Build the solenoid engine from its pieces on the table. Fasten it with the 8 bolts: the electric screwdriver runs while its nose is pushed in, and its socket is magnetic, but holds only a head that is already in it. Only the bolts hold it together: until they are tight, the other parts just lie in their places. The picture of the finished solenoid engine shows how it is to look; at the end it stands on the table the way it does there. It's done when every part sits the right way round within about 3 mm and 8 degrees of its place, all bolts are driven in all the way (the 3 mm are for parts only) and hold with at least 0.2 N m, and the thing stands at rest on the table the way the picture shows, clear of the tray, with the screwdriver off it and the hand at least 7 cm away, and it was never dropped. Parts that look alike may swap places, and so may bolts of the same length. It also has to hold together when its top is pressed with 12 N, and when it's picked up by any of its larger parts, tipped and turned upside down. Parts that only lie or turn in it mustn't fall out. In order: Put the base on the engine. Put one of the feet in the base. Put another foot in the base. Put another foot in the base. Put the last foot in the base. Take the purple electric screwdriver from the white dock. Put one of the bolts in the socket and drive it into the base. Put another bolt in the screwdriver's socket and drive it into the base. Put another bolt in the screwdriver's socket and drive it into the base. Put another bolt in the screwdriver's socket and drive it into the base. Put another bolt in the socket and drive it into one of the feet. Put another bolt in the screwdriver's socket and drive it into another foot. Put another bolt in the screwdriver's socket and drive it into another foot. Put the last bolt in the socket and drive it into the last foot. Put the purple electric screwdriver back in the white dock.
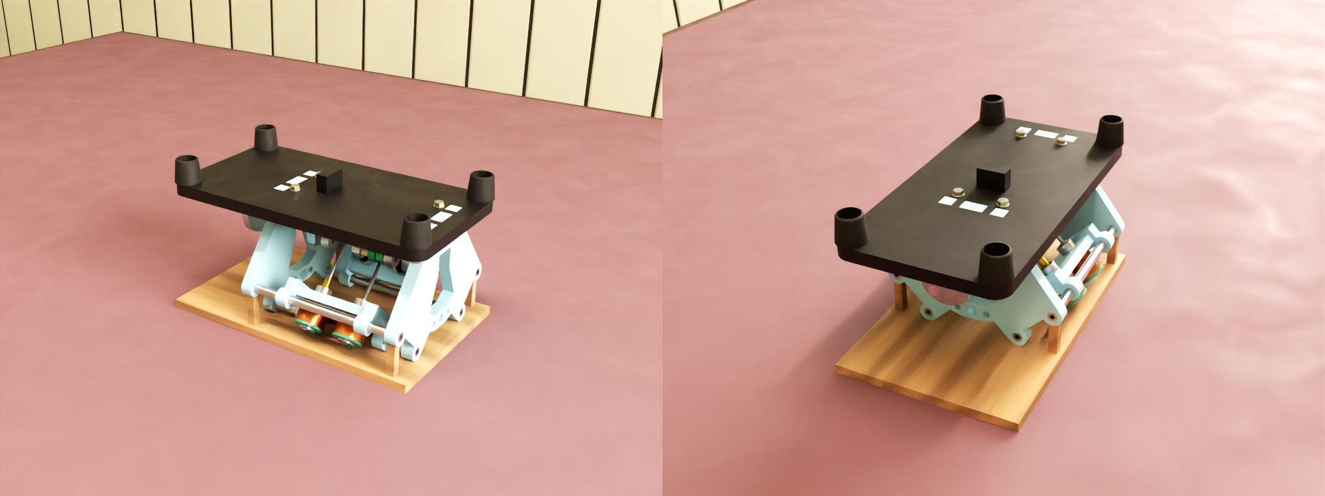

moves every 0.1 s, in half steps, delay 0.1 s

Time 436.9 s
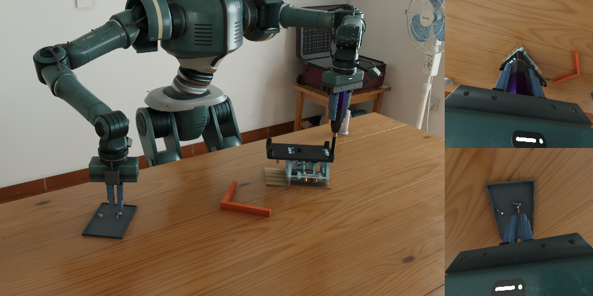C524 R441665516500600501600500505008e393591570 L583620570500600500418500443032e600568644

L500498500
hold
hold
L500500500
hold
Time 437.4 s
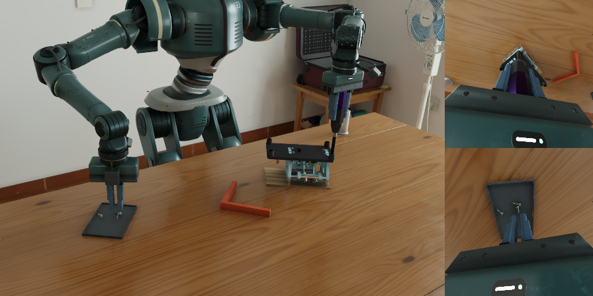C524 R441665516500600501600500505008e393591570 L583620570500600500418499443032e600568644

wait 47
R500502500
R500508500
R501516503
R502522505
R500526504
R499522502
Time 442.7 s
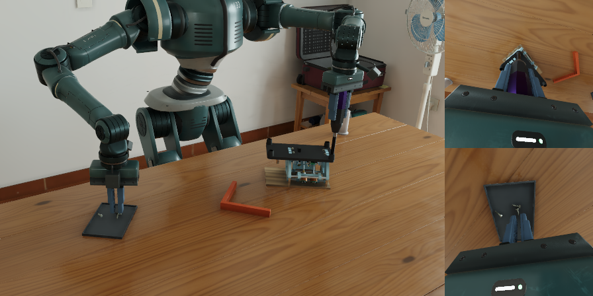C524 R441669516500600500600500505008e393593570 L583620570500600500418499443032e600568644

R500516500
R500512500
R500508500
hold
hold
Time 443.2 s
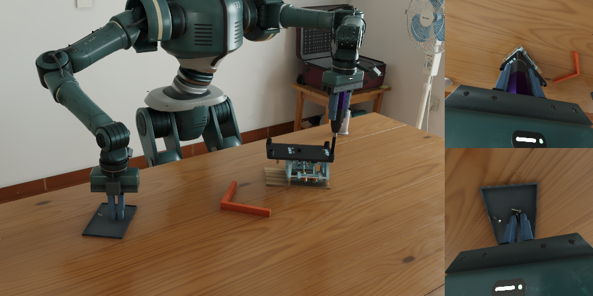C524 R441672516500600501600500505008e394594570 L583620570500600500418499443032e600568644

R500500500500500500492
hold
hold
hold
hold
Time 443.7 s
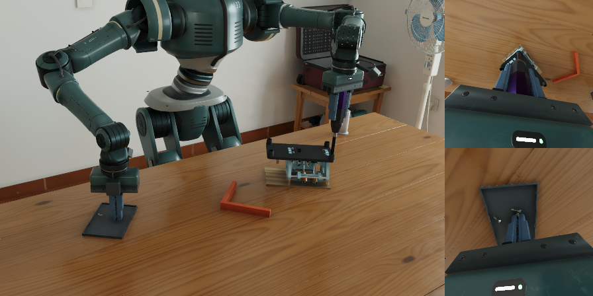C524 R441672516500600501600500505002e394594570 L583620570500600500418499443032e600568644

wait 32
L500504500
L500506500
L500508500
L500510500
hold
L500508500
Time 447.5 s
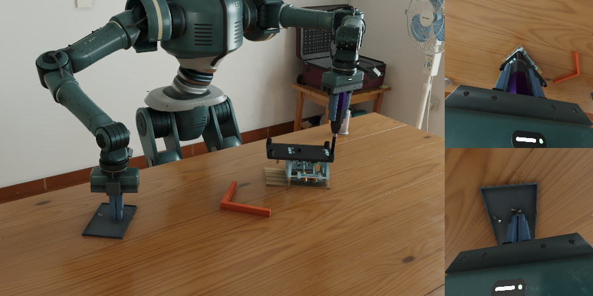C524 R441672516500600501600500505002e394594570 L583620570500600500418499443032e600568644

L500510500
hold
R500500500 L500510500
hold
L500510500
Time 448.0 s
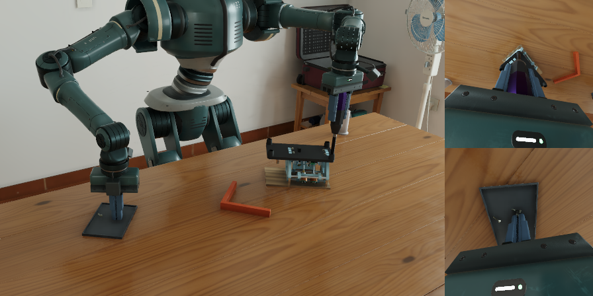C524 R441672516500600501600500505002e394594570 L583621570500600500418500443032e600568644

L500510500
hold
L500510500
hold
hold
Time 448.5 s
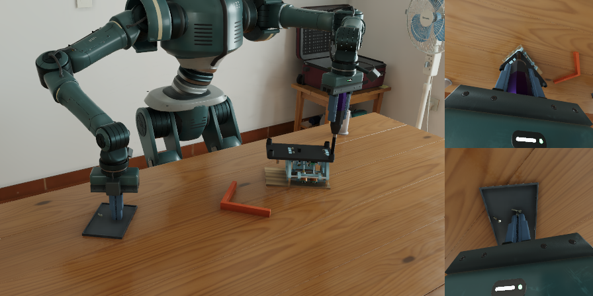C524 R441672516500600501600500505002e394594570 L583621570500600500418500443032e600568644

Le500516500
R500498500
R501490498 L500510500
R507478499
R515466506504502497500
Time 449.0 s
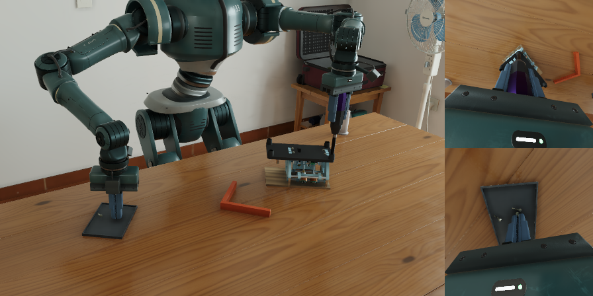C524 R442670516500600500600500505002e393595570 L583621570500600500418500443032e600570644

R529460514509504496500
R550462521516508493500
R569468532520512488500
R583476540525514484500 L500510500
R590484544529516484500
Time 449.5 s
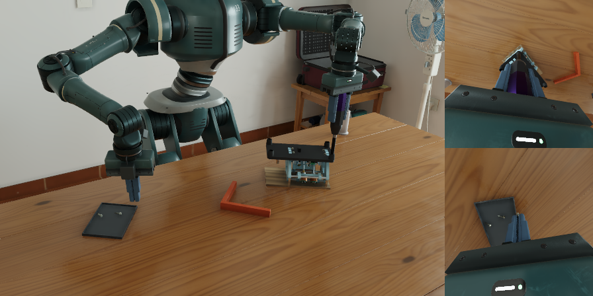C524 R457660524510598515599491496002e398597567 L583621570500600500418500443032e600570644

R593484543530516487500 L500510500
R593482538530516487500
R596482538530516487500 L500510500
R598482539530516487500
R598480541530514487500 L500510500
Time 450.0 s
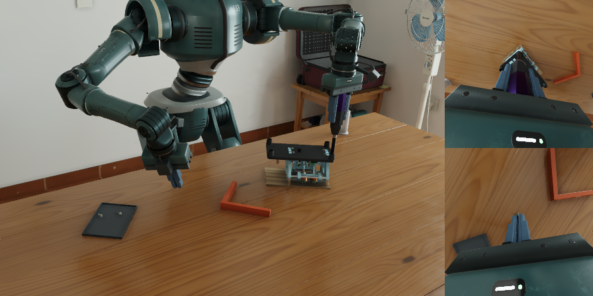C524 R480656534524589538596483478002e409604563 L583622570500600500418500443032e600570644

R597476540531514490500 L500512500
R596478542533514491500
R594480541533512491500 L500510500
R593478543533512491500
R592476545533512491500
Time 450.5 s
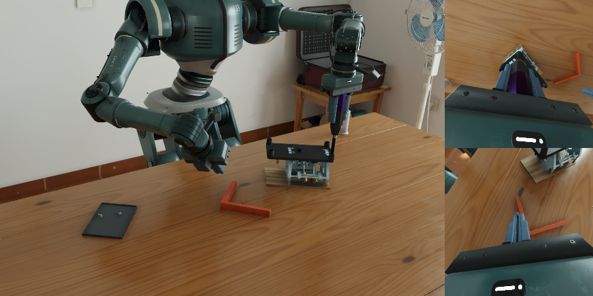C524 R507649545538571559591484461002e426612560 L583622570500600500418500443032e600570644

R594474541533512491500 L500510500
R596474538533510493500
R597476536533510493500
R594480537533510493500
R589484534531508494500 L500510500
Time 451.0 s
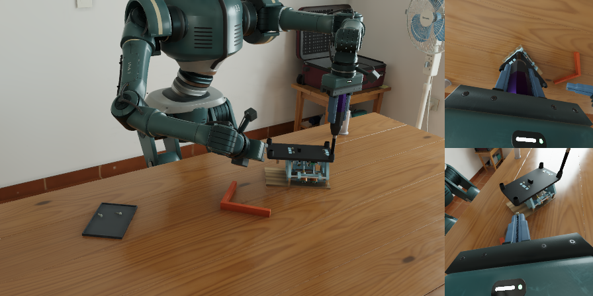C524 R534642557549547574585493448002e444617561 L583622570500600500418500443032e600570644

R576492531525506496500
R559504530517504498500
R544512532510502499500 L500510500
R533520535505502498500
R524524534
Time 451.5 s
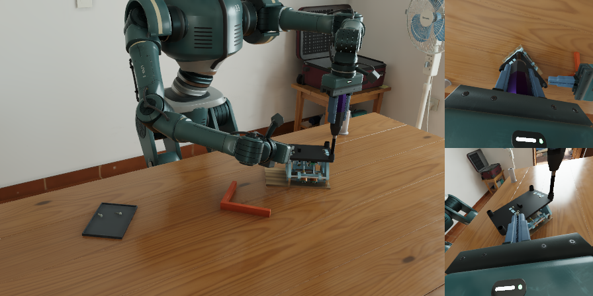C524 R552643567553531579583500444002e461621566 L583622570500600500418500443032e600570644

R519522531500500500500 L500512500
R514518524
R508516514
R504514505
R502512501
